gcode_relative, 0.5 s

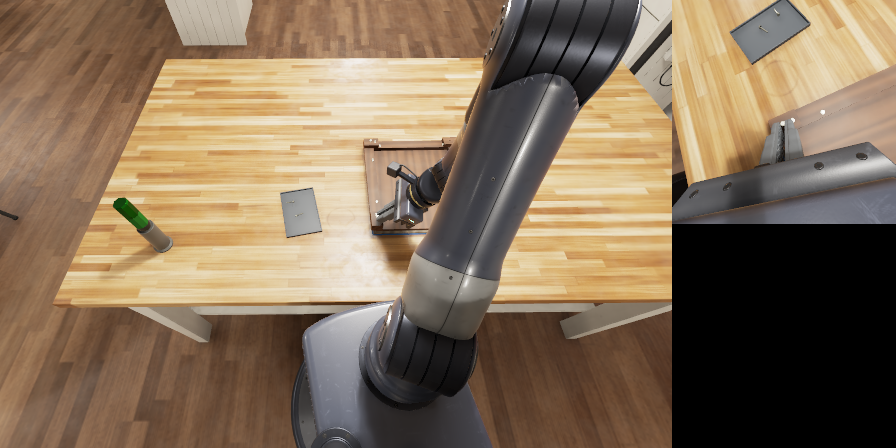R 393 -68 818, 23 47 -85, 93 -35 6, 6. Base. Camera 7 138 1481, 50 -11 -86, -22 -98 0

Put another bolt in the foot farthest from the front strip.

G91 G1 X0.0 Y-0.3 Z-1.2 A0.2 B0.1 C0.1 S21.3
